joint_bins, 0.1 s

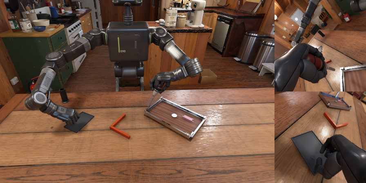R joints 78 41 -86 44 123 -89 -90, 516 -328 34, -22 -1 -98, -3 100 0, 5, tips 18 33 106, 18 61 107, 6 43 74, -10 40 66, -21 39 60. L joints 59 36 -33 85 110 -98 -70, 464 149 194, -2 -33 -94, 37 88 -31, 26, tips 16 -26 124, 25 -66 125, 6 -68 125, -10 -43 56, -22 -42 51. Torso joints 252. Base. Camera 1194 1 658, -84 5 -54, 5 100 0

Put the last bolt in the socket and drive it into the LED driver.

127 132 129 133 129 133 135 12 128 128 128 128 128 128 128 128 128 128 128 128 128 128 128 128 128 128 128 128 128 128 30 128 128 128 128 128 128 128 128 128 128 128 128 128 128 128 128 128 128 128
